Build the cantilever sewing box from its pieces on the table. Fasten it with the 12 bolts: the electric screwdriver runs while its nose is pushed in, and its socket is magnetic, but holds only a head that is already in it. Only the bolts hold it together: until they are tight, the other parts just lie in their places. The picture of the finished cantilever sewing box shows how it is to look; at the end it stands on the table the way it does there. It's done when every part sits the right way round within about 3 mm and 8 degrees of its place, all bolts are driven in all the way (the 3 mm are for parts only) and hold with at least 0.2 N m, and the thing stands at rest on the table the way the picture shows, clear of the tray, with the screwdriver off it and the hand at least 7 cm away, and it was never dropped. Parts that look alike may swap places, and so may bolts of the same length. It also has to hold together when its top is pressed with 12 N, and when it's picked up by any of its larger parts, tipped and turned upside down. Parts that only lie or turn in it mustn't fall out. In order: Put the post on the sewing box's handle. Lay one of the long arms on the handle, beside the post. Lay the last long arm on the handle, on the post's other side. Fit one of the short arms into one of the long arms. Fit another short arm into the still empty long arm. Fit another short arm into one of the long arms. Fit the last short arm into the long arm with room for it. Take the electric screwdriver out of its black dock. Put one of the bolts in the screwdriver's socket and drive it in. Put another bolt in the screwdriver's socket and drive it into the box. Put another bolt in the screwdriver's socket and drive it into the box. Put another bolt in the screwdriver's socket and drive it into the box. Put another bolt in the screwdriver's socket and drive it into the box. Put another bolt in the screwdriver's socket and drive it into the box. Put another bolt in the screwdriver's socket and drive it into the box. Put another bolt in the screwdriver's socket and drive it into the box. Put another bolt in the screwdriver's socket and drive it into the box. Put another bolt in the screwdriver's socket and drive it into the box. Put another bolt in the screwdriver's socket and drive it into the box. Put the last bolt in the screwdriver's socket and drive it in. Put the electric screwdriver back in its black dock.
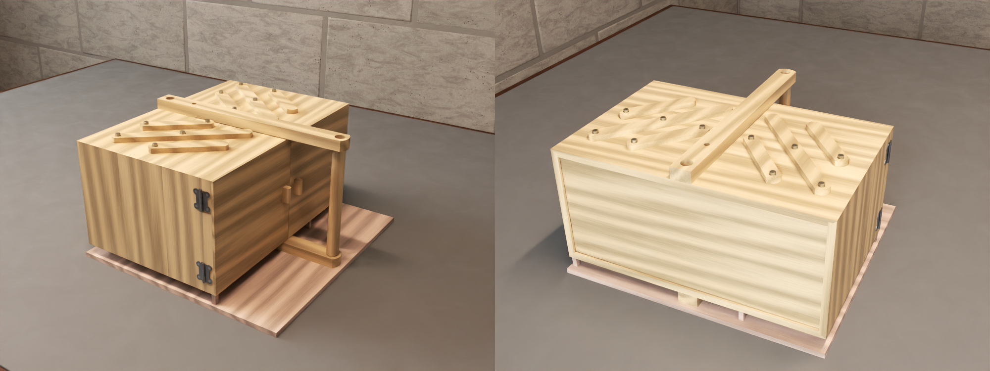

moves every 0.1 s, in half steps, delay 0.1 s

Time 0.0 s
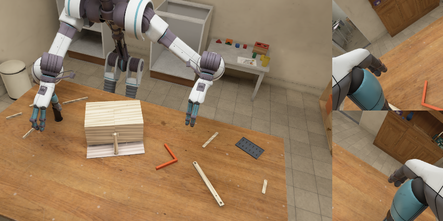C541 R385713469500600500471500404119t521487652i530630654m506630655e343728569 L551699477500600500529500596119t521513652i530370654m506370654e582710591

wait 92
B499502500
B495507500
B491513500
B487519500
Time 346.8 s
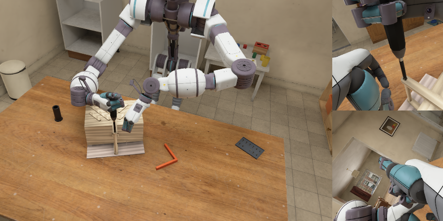C541 R474690487595490531530497405000t585617598i532556589m507549577e408728605 L473735482475597508529500596000t524454633i527430636m509446593e609664515

R498502501
R498504501
R501504502
hold
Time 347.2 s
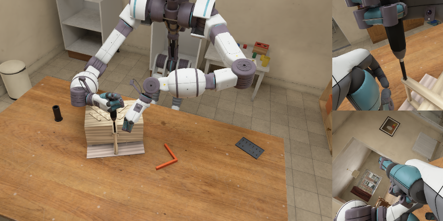C541 R473691487595490531531497405000t585617598i532556589m507549577e408728605 L473735482475597508529500596000t524454633i527430636m509446593e609664515

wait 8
R500500500
R498502501
R498502499
R498502499
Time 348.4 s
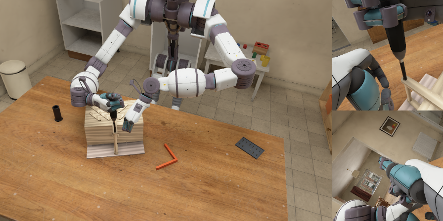C541 R474691487595490531531497405000t585617598i532556589m507549577e408728605 L473735482475597508529500596000t524454633i527430636m509446593e609664515

hold
R500502500
hold
hold
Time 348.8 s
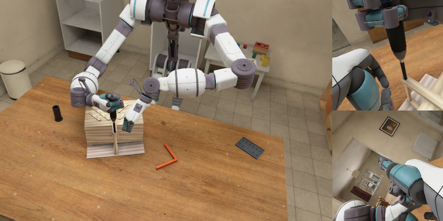C541 R473691487595490531531497405000t585617598i532556589m507549577e408728605 L473735482475597508529500596000t524454633i527430636m509446593e609664515

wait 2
R501500502
R501504502
R500506500
R500508500
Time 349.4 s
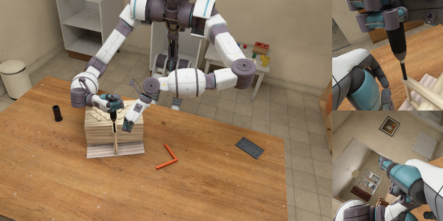C541 R473692487595490531530497405000t585617598i532556589m507549577e408729606 L473735482475597508529500596000t524454633i527430636m509446593e609664515

R500508500
R500508500
hold
hold
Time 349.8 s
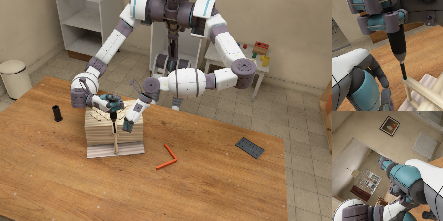C541 R473693487595491531531497405000t585617598i532556589m507549577e408729605 L473735482475597508529500596000t524454633i527430636m509446593e609664515

Ri500500496m500502495
hold
hold
hold
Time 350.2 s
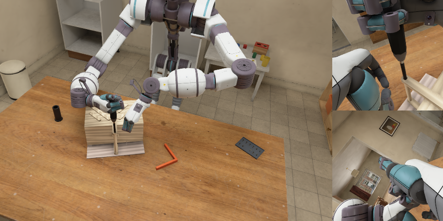C541 R473693487595491531531497405000t585617598i532556588m507548577e408729605 L473735482475597508529500596000t524454633i527430636m509446593e609664515

R498506499
hold
R500506500
hold
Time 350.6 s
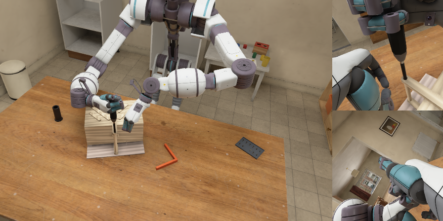C541 R473693487595491531531497405000t585617598i532556588m507548577e408729605 L473735482475597508529500596000t524454633i527430636m509446593e609664515

hold
R498506499
hold
R498506499
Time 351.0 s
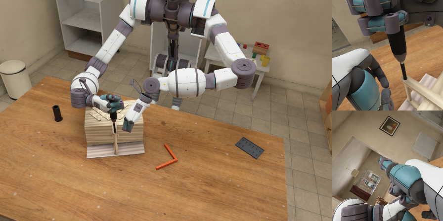C541 R473693487595491531531497405000t585617598i532556588m507548576e408729606 L473735482475597508529500596000t524454633i527430636m509446593e609664515

R498506499
hold
hold
hold
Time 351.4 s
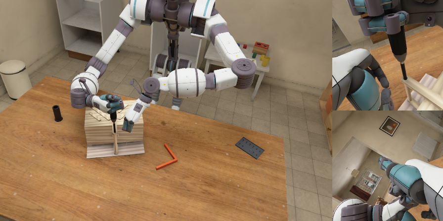C541 R473693487595491531531497405000t585617598i532556588m507548576e408729606 L473734482475597508529500596000t524454633i527430636m509446593e609664515

R499506498
hold
hold
hold
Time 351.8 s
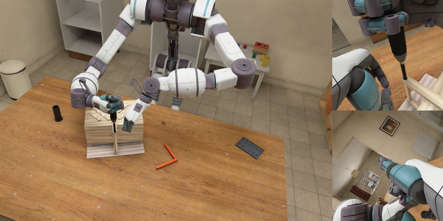C541 R473694487595491531531497405000t585617598i532556588m507548576e409729605 L473734482475597507529500596000t524454633i527430636m509446593e609664515

hold
hold
hold
R498506501
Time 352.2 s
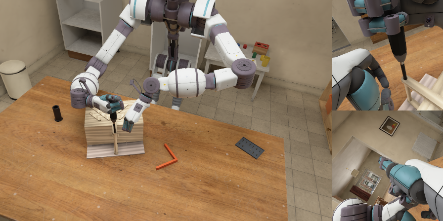C541 R473694487595491531531497405000t585617598i532556588m507548576e409729605 L473734482475597507529500596000t524454633i527430636m509446593e609664515

hold
R498508499
hold
R499506498
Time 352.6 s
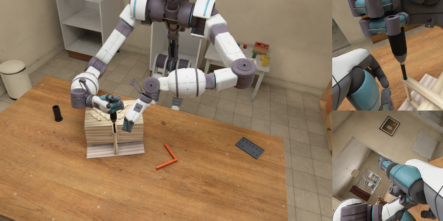C541 R473694487595491531531497405000t585617598i532556588m507548576e409729606 L473734482475597507529500596000t524454633i527430636m509446593e609664515

hold
hold
R498508501
hold
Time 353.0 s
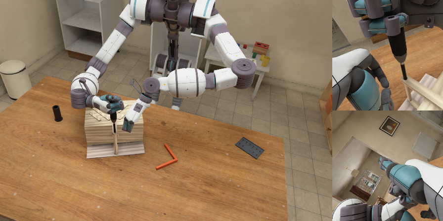C541 R473694487595491531531497405000t585617598i532556588m507548576e409729606 L473734482475597507529500596000t524454633i527430636m509446593e609664515

hold
hold
hold
R499506498
